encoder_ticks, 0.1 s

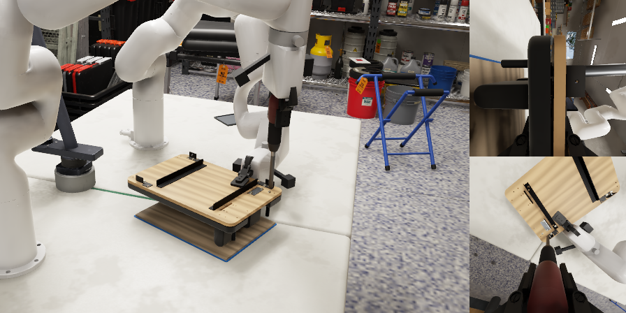R joints -10 18 47 92 -8 75 -176, 525 -39 286, -3 9 -99, -55 83 10, 34. L joints 8 40 7 122 93 83 -72, 447 -18 82, -14 -99 -2, -1 -2 100, 24. Camera 670 -1010 610, -22 89 -40, 96 26 5
1934,2249,2583,3091,1961,2897,48,34,2140,2504,2124,3433,3111,2994,1223,24

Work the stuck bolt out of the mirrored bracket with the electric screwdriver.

1938,2252,2580,3092,1953,2899,52,49,2151,2495,2125,3441,3119,2968,1227,0
